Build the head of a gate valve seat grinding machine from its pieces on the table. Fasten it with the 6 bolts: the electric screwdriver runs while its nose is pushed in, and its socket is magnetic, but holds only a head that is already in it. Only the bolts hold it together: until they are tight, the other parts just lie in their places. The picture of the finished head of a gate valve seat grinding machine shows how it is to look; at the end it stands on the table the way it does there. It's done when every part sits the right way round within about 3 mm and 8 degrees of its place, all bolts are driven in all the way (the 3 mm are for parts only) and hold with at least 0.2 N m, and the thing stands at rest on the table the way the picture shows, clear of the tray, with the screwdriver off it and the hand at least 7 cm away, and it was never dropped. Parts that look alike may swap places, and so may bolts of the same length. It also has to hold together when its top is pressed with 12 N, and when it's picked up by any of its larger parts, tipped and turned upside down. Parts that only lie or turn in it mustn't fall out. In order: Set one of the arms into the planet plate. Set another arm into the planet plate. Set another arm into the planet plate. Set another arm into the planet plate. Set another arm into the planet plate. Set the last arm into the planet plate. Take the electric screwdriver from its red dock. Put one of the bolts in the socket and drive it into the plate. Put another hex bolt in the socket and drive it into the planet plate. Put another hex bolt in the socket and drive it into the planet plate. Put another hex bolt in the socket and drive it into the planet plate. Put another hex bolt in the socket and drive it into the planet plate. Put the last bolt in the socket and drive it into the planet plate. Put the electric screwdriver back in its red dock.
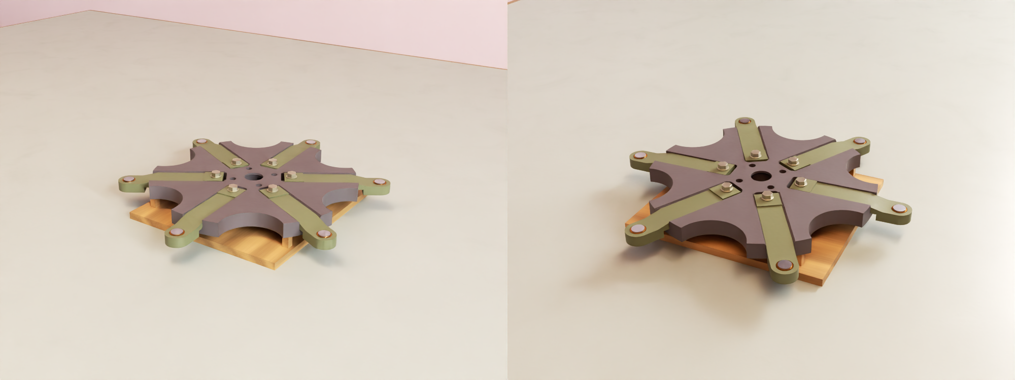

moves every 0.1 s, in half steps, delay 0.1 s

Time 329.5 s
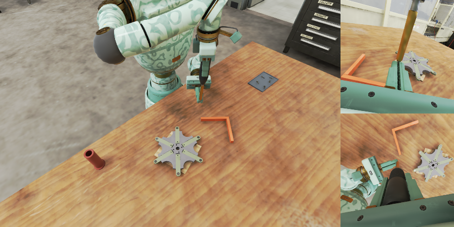C552 R524607379501600500490500401034e455564358 L522649378498519402400497501003e550650499

hold
hold
L498496501
L498502501
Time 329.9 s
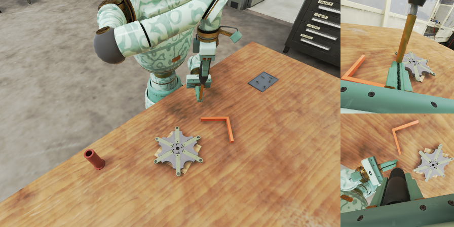C552 R524607379501600500490500401035e455564358 L522648378498519402400497501003e551650498

L500504503
L501502502
hold
hold
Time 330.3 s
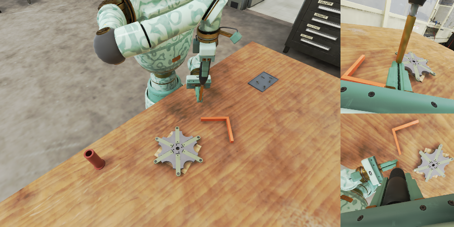C552 R524608379501600500490501401035e455564358 L522649378498519402400497501002e550650499

hold
L498498501
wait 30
L498500501500500500514
L500500500500500500513
hold
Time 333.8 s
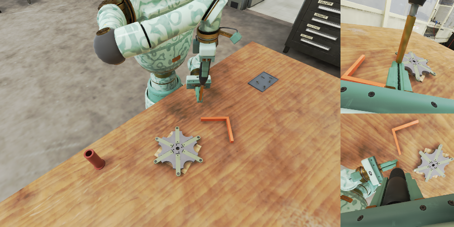C552 R524608379501600500490500401035e455564358 L522649378498519402400497501014e550650499

hold
L499500506
L499500516
R496498498 L507496525500500503500
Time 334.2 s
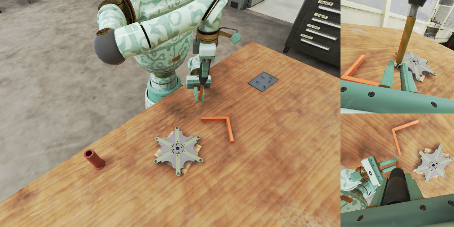C552 R524608379501600500490500401035e455565358 L522649378498519402400497501015e550650499

R490498490 L521492534503498510500
R481502475 L539490538509496521500
R466506455499500498500e457522490 L559486535514492532500e540496530
R453510438 L580480530517488542500
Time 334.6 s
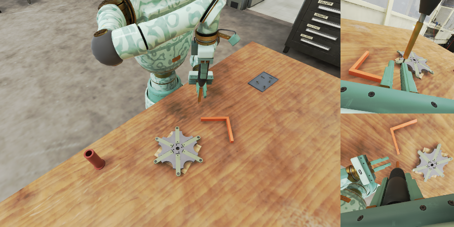C552 R522609376501600500490500401035e452565358 L527648385498521402401488500015e554650505

R442514424 L594480521521484551500
R437516417500500500500 L600478519522480556500
R436518416 L601480521524478557500
R437520417499500498500 L599482521525474556500e544478502
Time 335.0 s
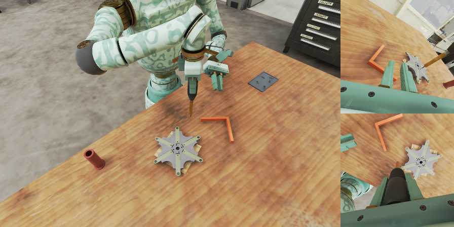C552 R510612360502600500490501401035e438571356 L546644391498535406412454485015e566647509

R437524417 L599486521525472556500
R440526420 L593490523525470556500
R444526427500500500500 L588492526525466553500e532480496
R453526438 L585492529525464553500
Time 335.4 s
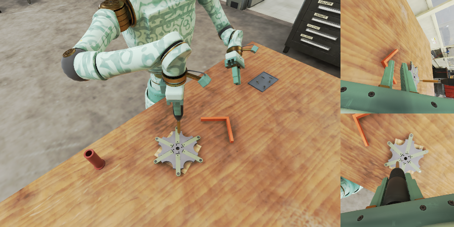C552 R497618342503600500490501401035e426577357 L567641396498551414445428459015e576641510

R463528455 L579494528524462552500
R477528473499500498500 L579498528525460549500
R490524490 L575502529526458548500e530474490
R499518498 L569502531525454546500
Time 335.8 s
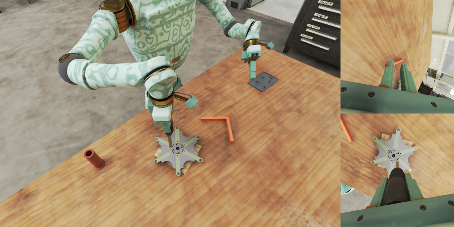C552 R488625331504600500490501400035e420581358 L585640402499565424490424435015e583636509

R501510502 L564504532525452543500
R501504502 L561506534526452541500
L557508535525450539500
R500498503 L552512536525448536500
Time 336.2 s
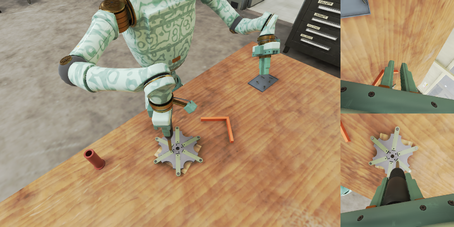C552 R488628330504600500490501400035e420583358 L599641409499578437538442428015e589630508

L548514537524446535500e520476497
L546516538524444532500
L542518539525442529500
R500496500 L537520539525440526500
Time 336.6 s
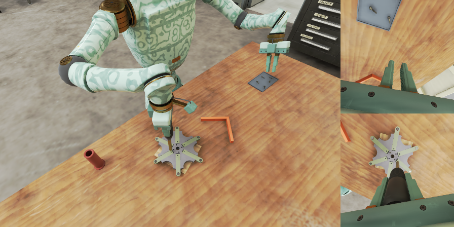C552 R488629331504600500490501400035e420583358 L610644417499588452577470444015e594624508

L533524540524440525500
L529526541524440522500
L523526543523438520500e508488501
L518528544523438517500
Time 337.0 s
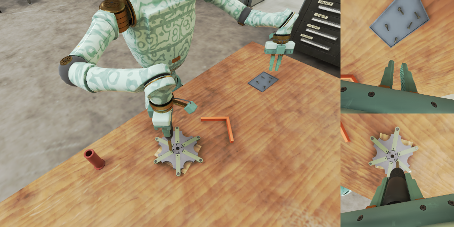C552 R488628330504600500490501400035e420583358 L618650425500595469598494481015e598619509

L514534545524436515500
L509534546523436510500
L507536545523438507500
L504540542522444506500
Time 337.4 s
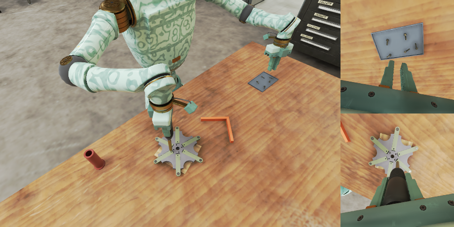C552 R488628330504600500490501400035e420583358 L621657435500599485596504529015e599617510

L501544534518454504500
L499546526511468502500
L498544514506482501500
L499538506503492500500
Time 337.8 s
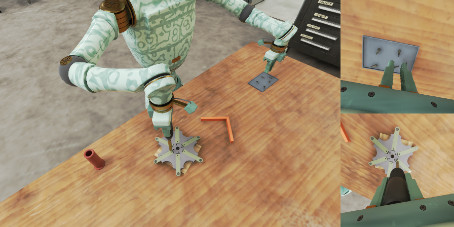C552 R488628330504600500490501400035e420583358 L621666442500600499580501560015e599617511

L500528503e489518496
L500516503
hold
L500500500
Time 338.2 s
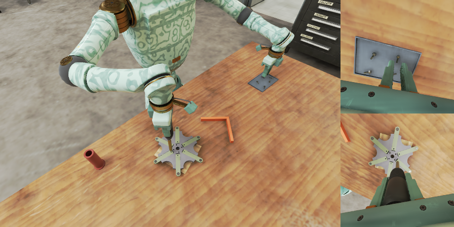C552 R488629330504600500490501400035e420583358 L621673443500600500578500563015e597621511

hold
hold
hold
L498498501
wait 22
R498498501
R498502501
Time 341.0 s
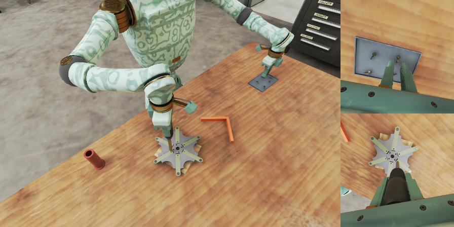C552 R488629330504600500490501400035e420583358 L621673443500600500578500563015e597621511

R499504498
R499504498
R500502500
R501500502
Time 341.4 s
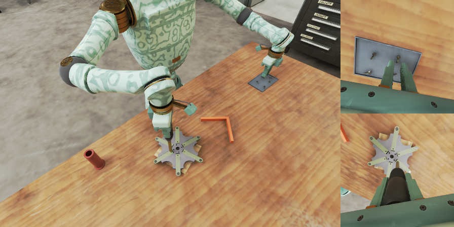C552 R488630330504600500490501400035e420584358 L621673443500600500578500563015e597621511

R500500503
R498502501
R498502501
R500502500
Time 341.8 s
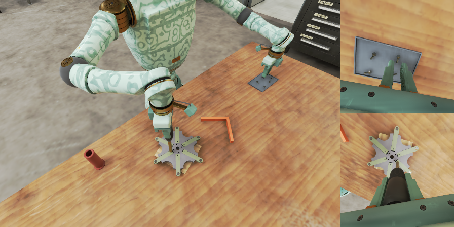C552 R488631330504600500490501400035e420584358 L621673443500600500578500563015e597621511

R500504500
R498504501
R500502503
R498496501
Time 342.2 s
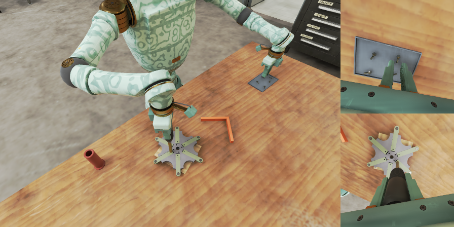C552 R488632330504600500490501400035e420585358 L621673443500600500578500563015e597621511

hold
R500496500
hold
hold
hold
